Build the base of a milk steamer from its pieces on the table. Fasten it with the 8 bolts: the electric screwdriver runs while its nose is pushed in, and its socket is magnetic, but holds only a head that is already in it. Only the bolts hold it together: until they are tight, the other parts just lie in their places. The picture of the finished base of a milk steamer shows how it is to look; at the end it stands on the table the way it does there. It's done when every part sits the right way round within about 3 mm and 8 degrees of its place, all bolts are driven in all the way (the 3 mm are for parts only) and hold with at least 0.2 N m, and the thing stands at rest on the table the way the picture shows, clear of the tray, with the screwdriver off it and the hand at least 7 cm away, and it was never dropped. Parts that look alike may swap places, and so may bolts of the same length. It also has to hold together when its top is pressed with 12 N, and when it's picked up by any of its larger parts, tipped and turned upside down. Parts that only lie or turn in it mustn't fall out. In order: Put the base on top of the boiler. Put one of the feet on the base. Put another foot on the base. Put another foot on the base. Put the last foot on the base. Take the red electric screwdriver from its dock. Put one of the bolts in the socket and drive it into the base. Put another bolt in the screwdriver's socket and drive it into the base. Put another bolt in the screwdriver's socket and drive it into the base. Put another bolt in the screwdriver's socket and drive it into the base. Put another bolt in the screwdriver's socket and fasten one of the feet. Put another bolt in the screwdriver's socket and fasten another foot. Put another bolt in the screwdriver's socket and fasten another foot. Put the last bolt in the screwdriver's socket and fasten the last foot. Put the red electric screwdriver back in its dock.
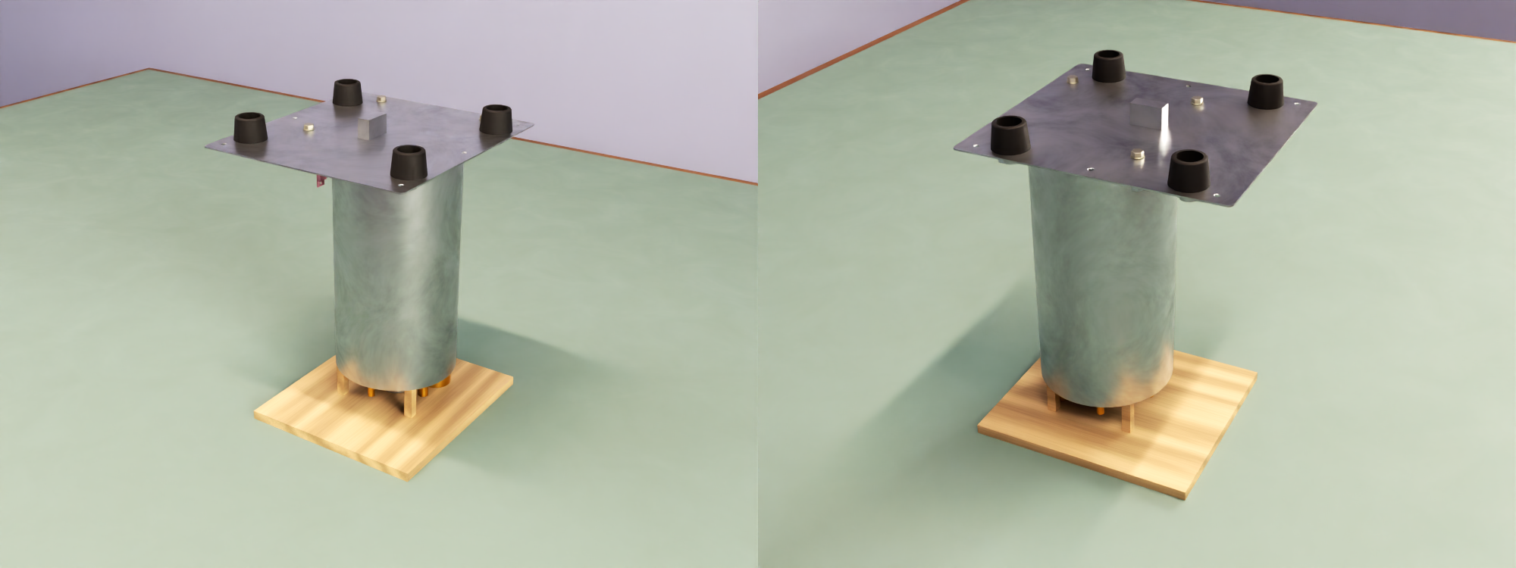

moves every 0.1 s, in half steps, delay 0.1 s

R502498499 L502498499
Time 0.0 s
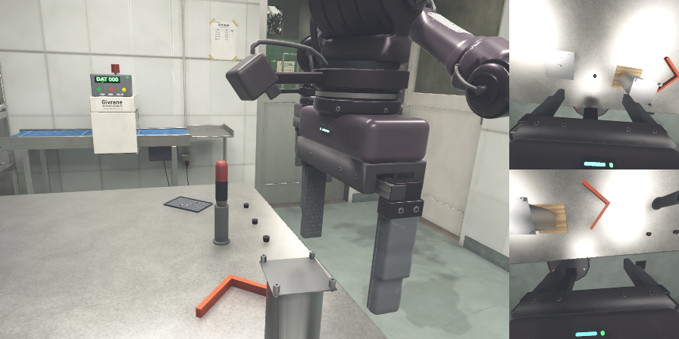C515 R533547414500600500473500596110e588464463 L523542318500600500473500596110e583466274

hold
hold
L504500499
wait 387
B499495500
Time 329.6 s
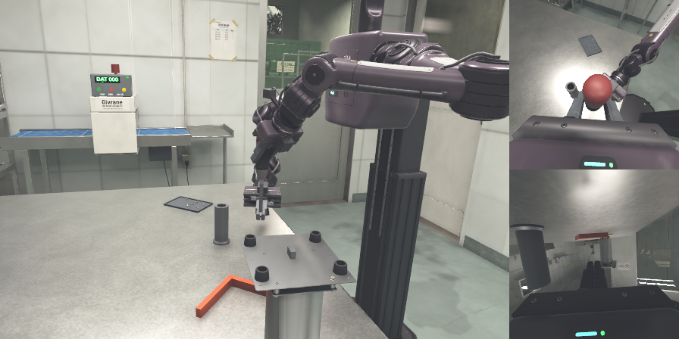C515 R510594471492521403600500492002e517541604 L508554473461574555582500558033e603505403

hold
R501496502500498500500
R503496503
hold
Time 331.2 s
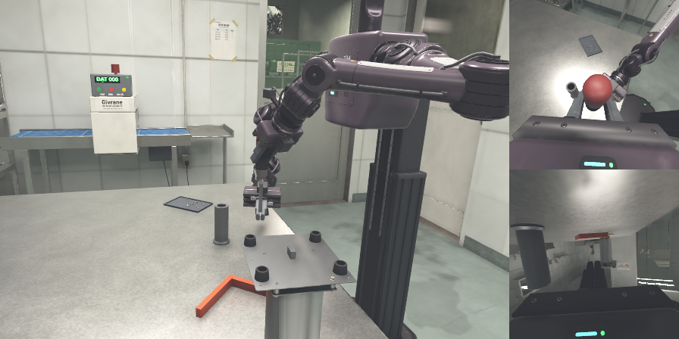C515 R510594471492521402600500492002e518542605 L508554473461574555582500558033e603504403

R501496502500520502500
R501496502498522501500
R501500504500524500500
R501498502500526500500
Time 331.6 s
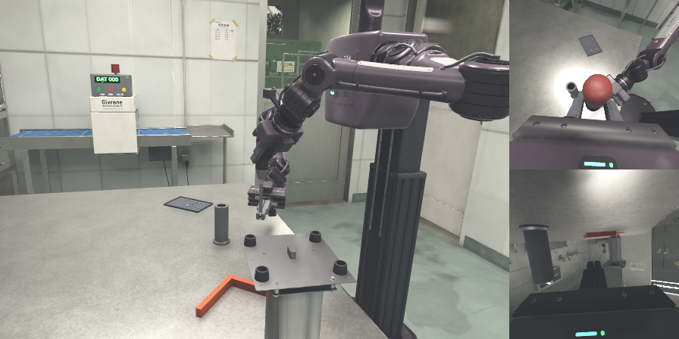C515 R510594471480520404598500479002e522546605 L508554473461574555582500558033e603505403

R501498502500528500500
R501498502498528500500
R501498502498528500500
R501498504500528500500 L501498502
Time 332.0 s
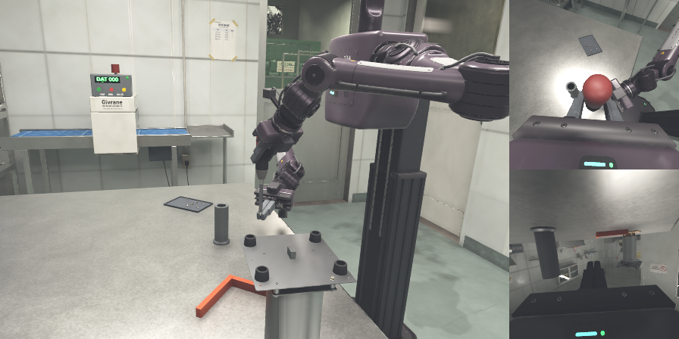C515 R510594471458520412590500457001e528552602 L508554473461574555582500558033e602505403

R501498504500520502500
R501500502500504502500
R501500502500494500500
R501498502
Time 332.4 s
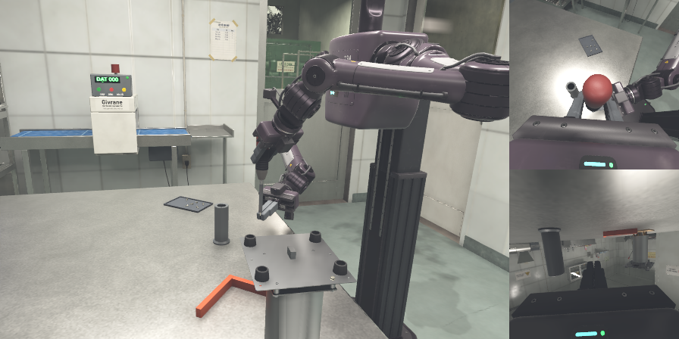C515 R510594471449520416586500448002e533556599 L508555473461574555581500558033e603505403

hold
hold
hold
Re517510506
hold
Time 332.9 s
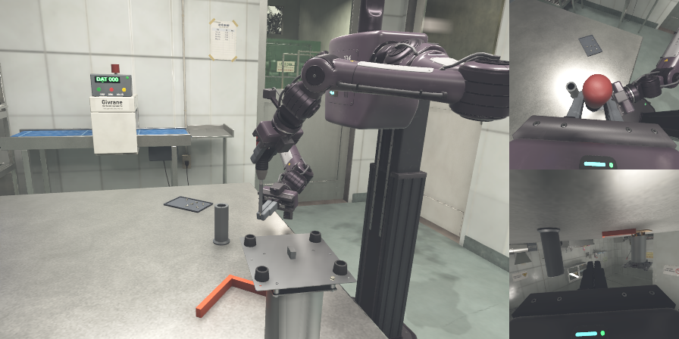C515 R510594471451521416586500449002e533555600 L508555473461574555582500558033e603505403

hold
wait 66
R501496502
R501498502500500500514
R501498502500500500508
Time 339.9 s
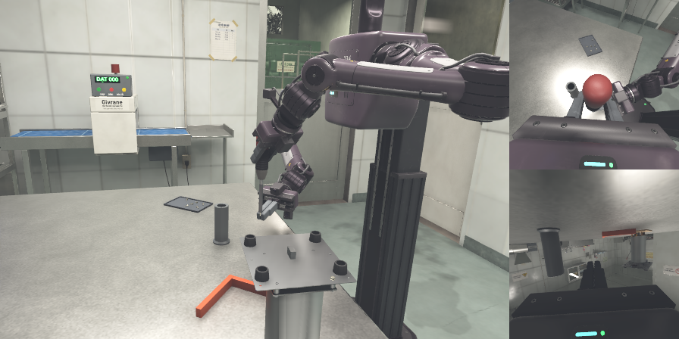C515 R510594471451521416586500450002e535556600 L508555473461574555582500558033e602505403

hold
hold
hold
R504504507
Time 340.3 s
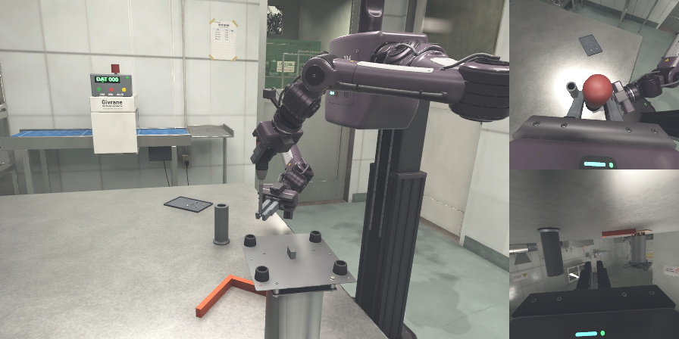C515 R510594471451521416586500450009e535556601 L508555473461574554582500558033e602505403

R508510516
R511520530502498500500 L502496500
R509526539507494498500 L501492494500496500500
R491524551516484494500 L500484475500490500500
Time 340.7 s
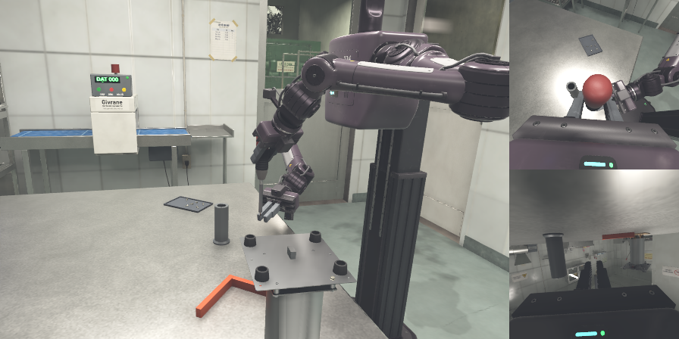C515 R511597474451522415587500450009e535556603 L508555472461574554582500558033e603505403

R471516561525474490500 L501474455500486500500
R455510567536468486500 L500462434500478500500
R445504573543464486500 L500454418500472500500
R440502576544462488500 L499452411500472500500
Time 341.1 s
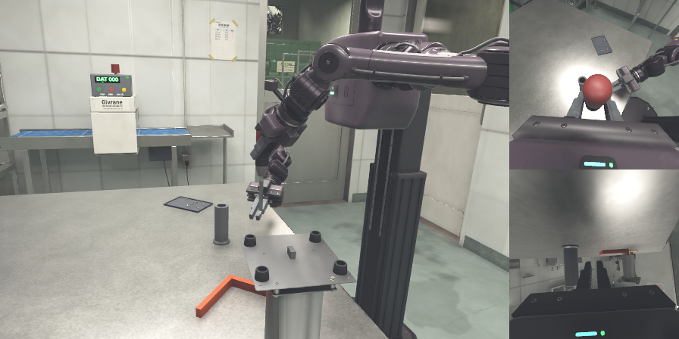C515 R504601488471544415595502469009e526544616 L508548460454574548572500569033e609499402

R440502578546462491500 L497450411500470502500
R437502581549462494500 L498452409500470502500
R438504584548462495500 L498454407500470500500
R436504583548462499500 L499454405500470500500
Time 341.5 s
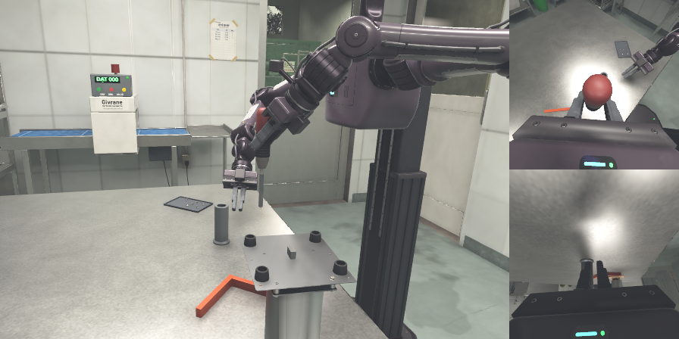C515 R490602505497572431600502498009e514526621 L507538440444574537555500583033e620488404

R435502581549462504500 L499452405500470500500
R433500580548462508500 L498450407500470500500e508500502
R432502582547462510500 L498450407500470502500
R429500586546462513500 L500452407500470502500
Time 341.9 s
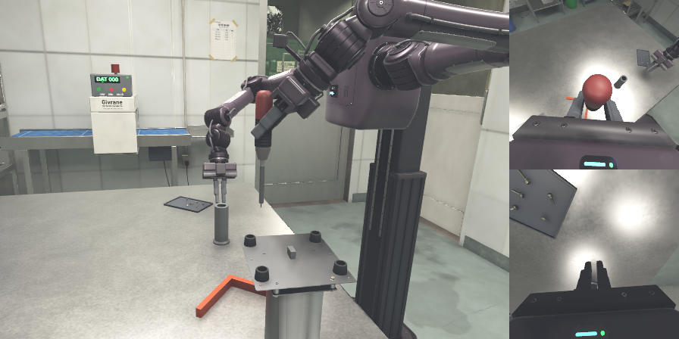C515 R478603520508590457597502523009e504514613 L506529421438574525537500593033e625484406

R427496587545462517500 L502456408498470500500
R428496585542462521500 L502466408498470500500
R427496581540462522500 L502478408500470500500
R438506567532470520500 L503492404500470500500
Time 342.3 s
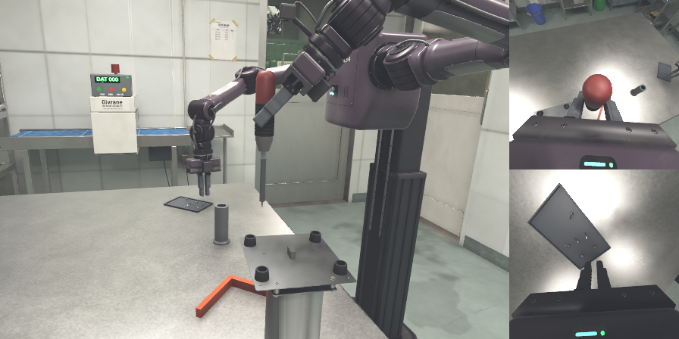C515 R462603538504599490587501549009e498505602 L506521400434574510515500599033e624484406

R455518549525478516500 L503500404500472502500
R476526529516486510500 L504506408500472502500
R491528512 L504510417498474500500
R498520508 L503516439498480500500
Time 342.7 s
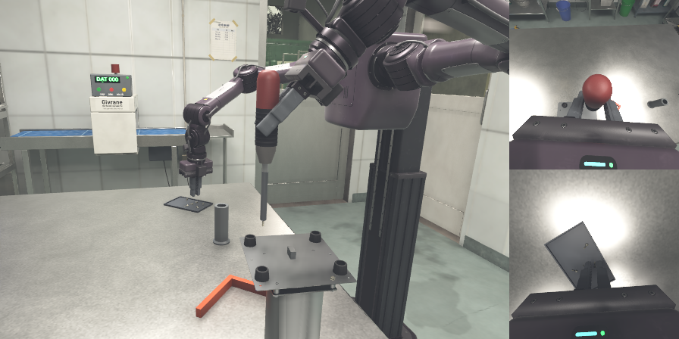C515 R452608549493599509577500564009e497503595 L506521375433574494491499600033e622486405

R501510504 L500518465500488502500
L503518486
L504512499
L503506505
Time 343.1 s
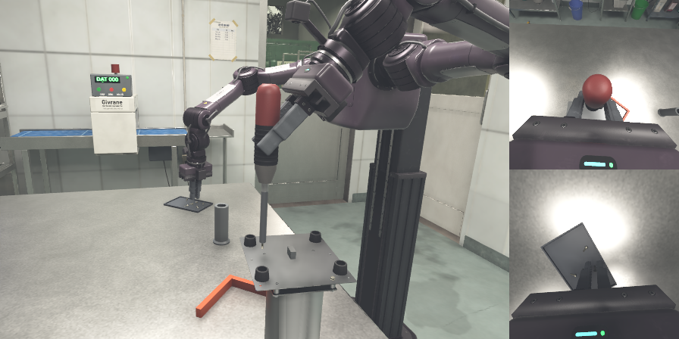C515 R451610549493599509577500564009e497505595 L506526368434574489483499599033e620488404

hold
L503498503
L503498503
hold
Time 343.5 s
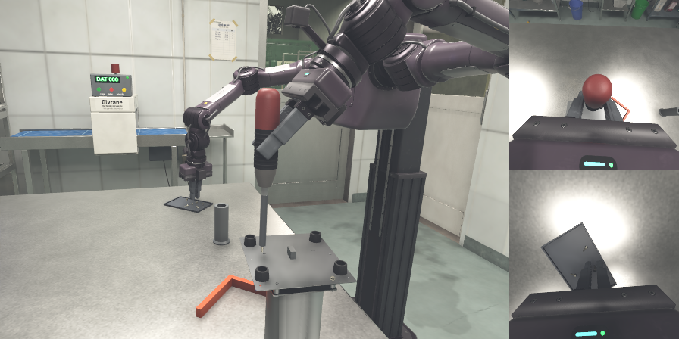C515 R451610549493599509577500564009e497505595 L506527368434574489484500599033e620487404

L503496505
hold
hold
hold
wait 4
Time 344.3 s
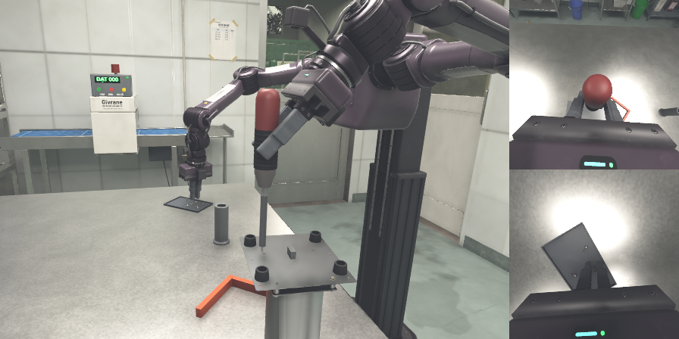C515 R451610549493599509577500564009e497505595 L506527368434574489484500599033e620487404

hold
hold
hold
hold
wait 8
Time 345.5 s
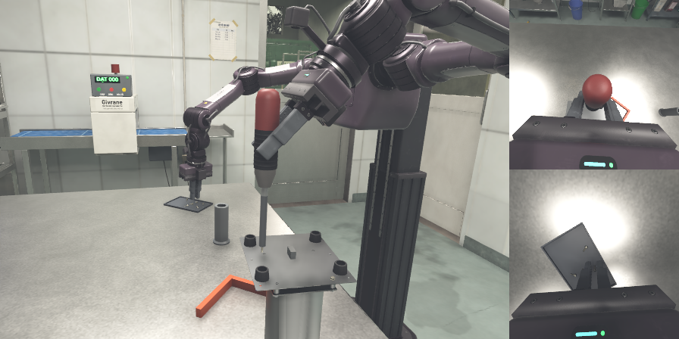C515 R451610549493599509577500564009e497505595 L506527368434574489484500599033e620487404

hold
hold
hold
hold
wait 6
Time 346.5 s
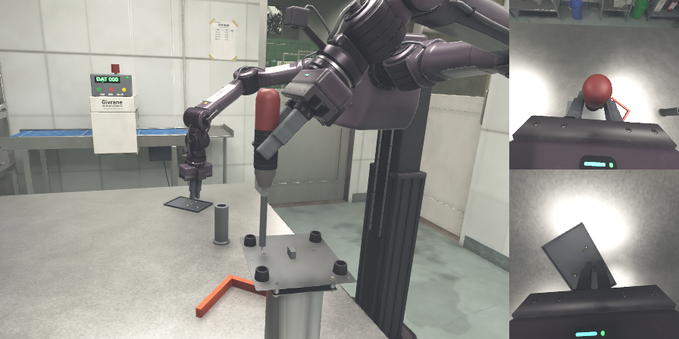C515 R451610549493599509577500564009e497505595 L506527368434574489484500599033e620487404

hold
hold
hold
hold
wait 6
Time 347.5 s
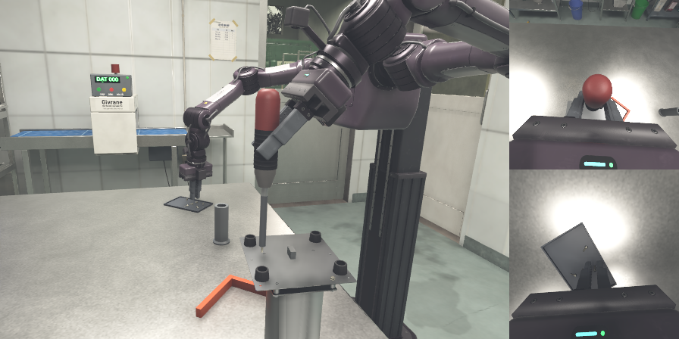C515 R451610549493599509577500564009e497505595 L506527368434574489484500599033e620487404

hold
hold
hold
hold
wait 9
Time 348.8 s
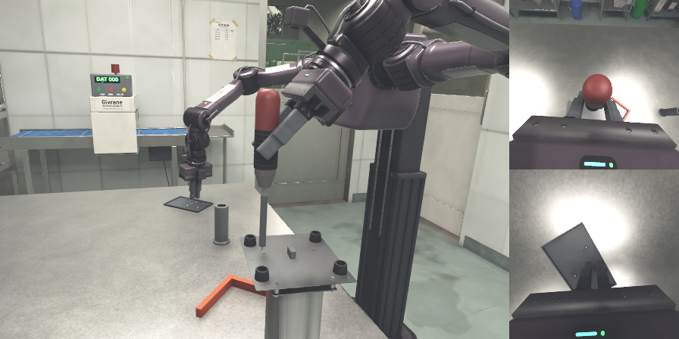C515 R451610549493599509577500564009e497505595 L506527368434574489484500599033e620487404

hold
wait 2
L505496503
L507498504
hold
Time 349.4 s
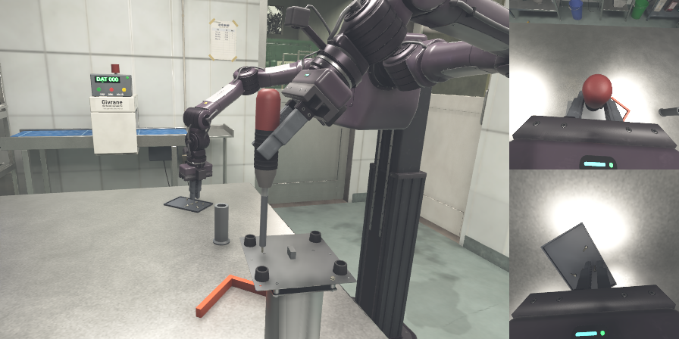C515 R451610549493599509577500564009e497505595 L506527368434574489484500599033e621487404

L505500503
hold
L503502505
L503502505
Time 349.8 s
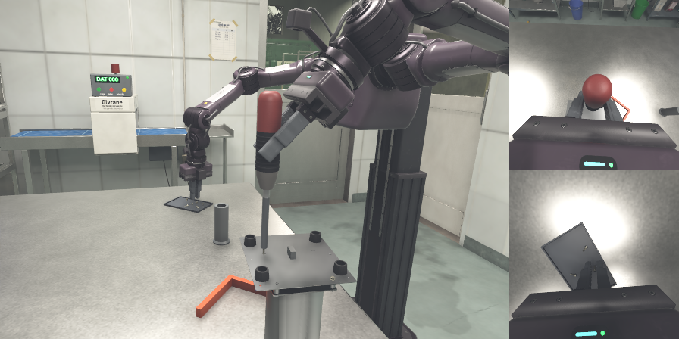C515 R451610549493599509577500564009e497505595 L507528368433574489484500599033e621487405

L503502503
L503504503
L501506502
L501496502500500500500
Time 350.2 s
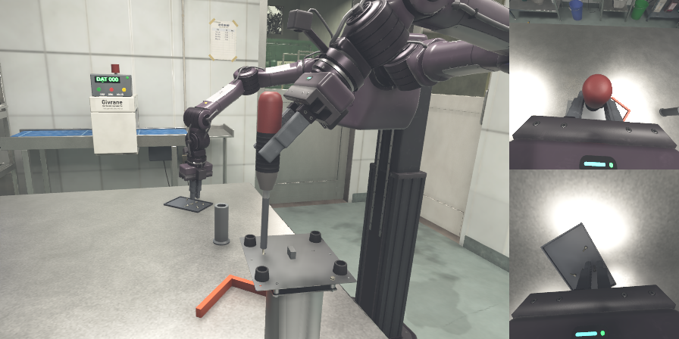C515 R451610549492599509577500564009e497505594 L507528368433574489484500599033e622486405

hold
hold
hold
hold
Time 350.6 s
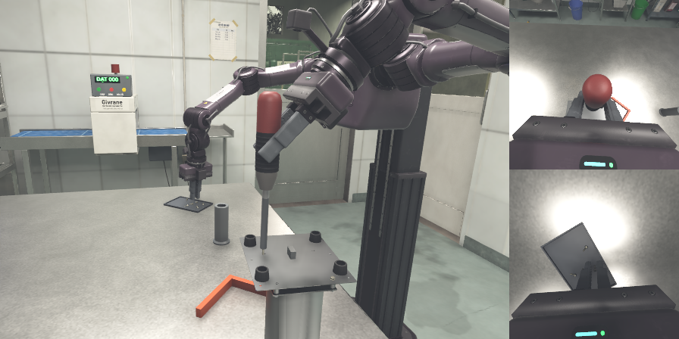C515 R451610549493599509577500564009e497505594 L506528367433574489484499599033e621487405

hold
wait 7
L503496505
L505494505
L507494506
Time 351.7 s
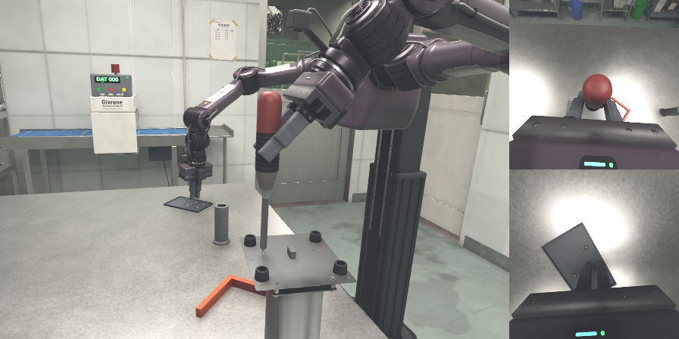C515 R451610549493599509577500564009e497505594 L507528368433574489484500599033e621486405

hold
L505496505
L505498503
L503500503
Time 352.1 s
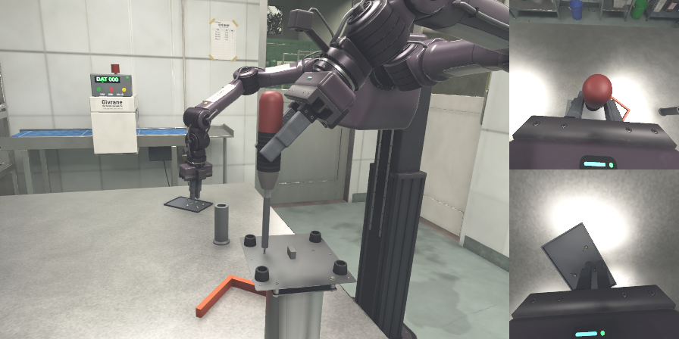C515 R451610549493599509577500564009e497505595 L507528368433574489484499599033e622486405

L503500503
L503500503
L503500503
L501500502
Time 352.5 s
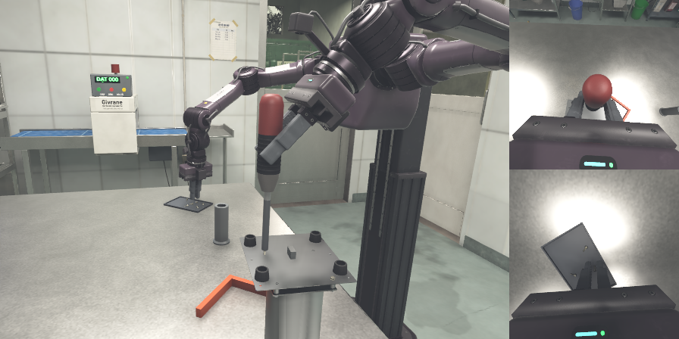C515 R451610549493599509577500564009e497505595 L507529368433574489484499599033e623486405

L501500502
L501500502
hold
L503500503
hold
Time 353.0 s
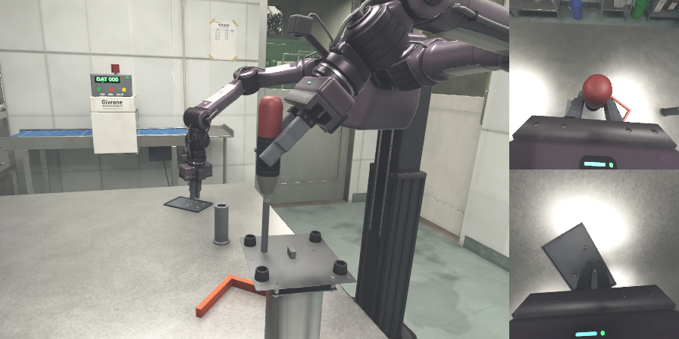C515 R451610549492599509577500564009e497505595 L507530368433574489484499599033e622486405

hold
hold
L503496503
hold
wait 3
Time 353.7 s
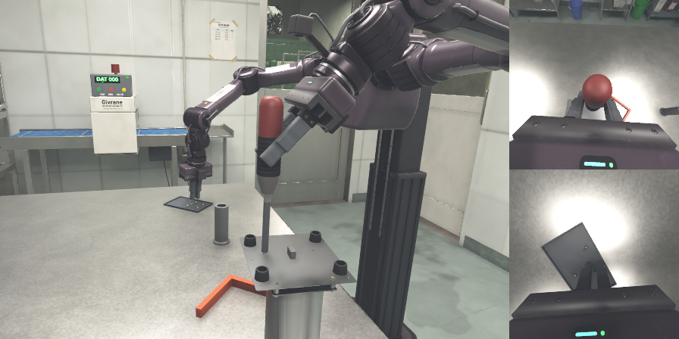C515 R451610549493599509577500564009e497505594 L507530368433574489484499599033e622486405

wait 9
L501496502
L500496502
hold
hold
L501498504
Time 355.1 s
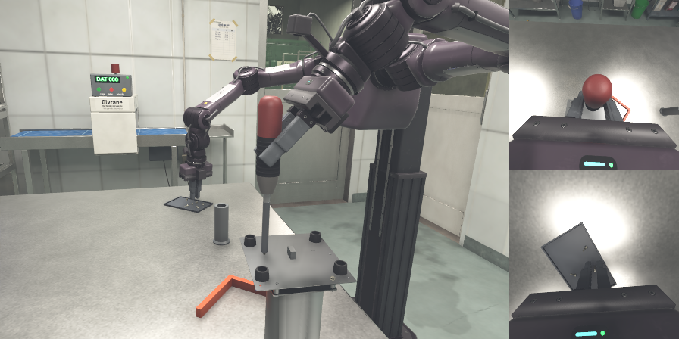C515 R451610549493599509577500564009e497505595 L507530367434574489484499599033e622486405

L501500504
L501500502
hold
hold
hold
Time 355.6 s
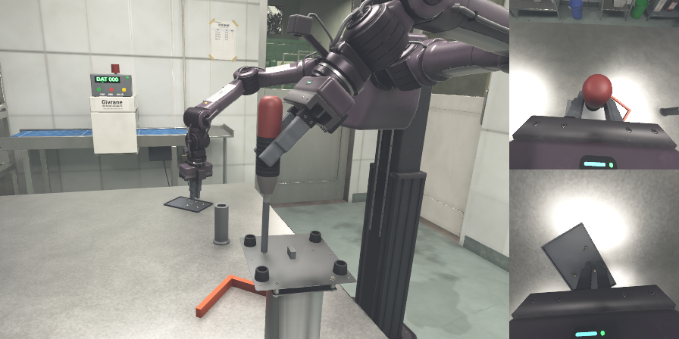C515 R451610549492599509577500564009e497505594 L507530368433574489484499599033e622486405

hold
hold
hold
hold
hold
hold
hold
L501498502
hold
L501496502
hold
hold
hold
L501498502
L501500502
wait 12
L501498502
L501496502
hold
hold
hold
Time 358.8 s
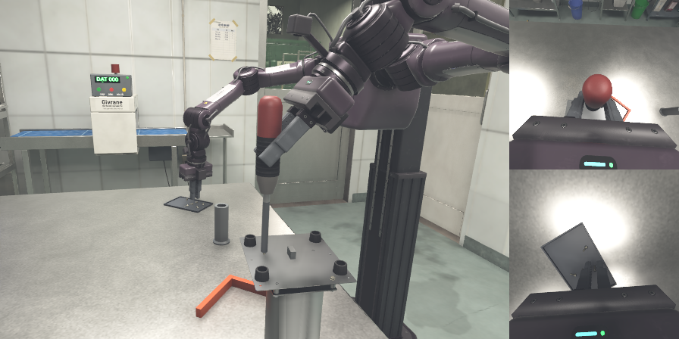C515 R451610549493599509577500564009e497505594 L507530368433574490484499599033e622486405

L501498502
hold
L501500502
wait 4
Le496496499
hold
hold
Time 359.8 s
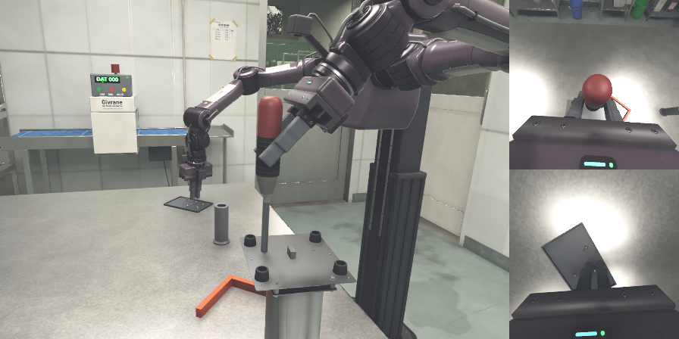C515 R451610549493599509577500564009e497505594 L507530368433574490484499599033e622486405

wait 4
L501498502
L501496502
hold
L501496502
hold
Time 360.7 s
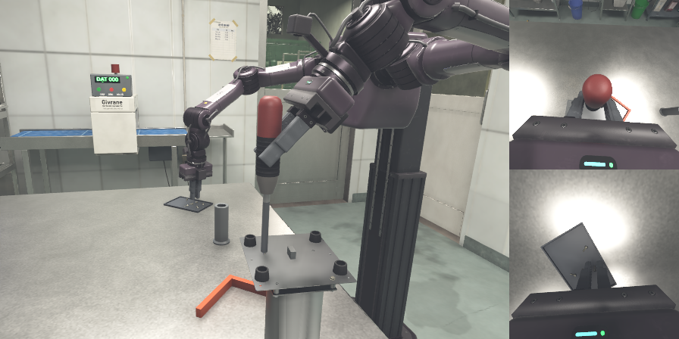C515 R451610549492599509577500564009e497505594 L507530368433574490484499599033e622485405

L501498502
hold
L501500502
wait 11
L501498502
L501496502
hold
L501494502
hold
L501496502
hold
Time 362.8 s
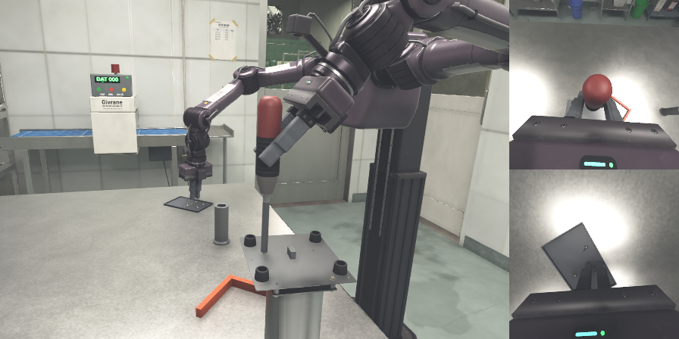C515 R451610549493599509577500564009e497505594 L507530367434574490484499599033e622485405

L501498504
hold
L501500502
hold
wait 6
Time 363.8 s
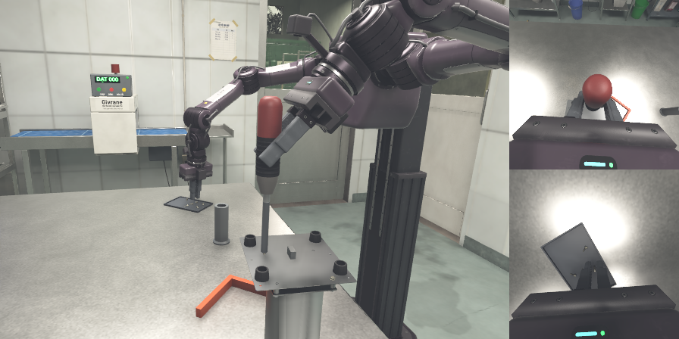C515 R451610549493599509577500564009e497505594 L507530368433574490484499599033e622485405

hold
hold
L501498502
hold
L501496502
L501494502
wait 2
L501496504
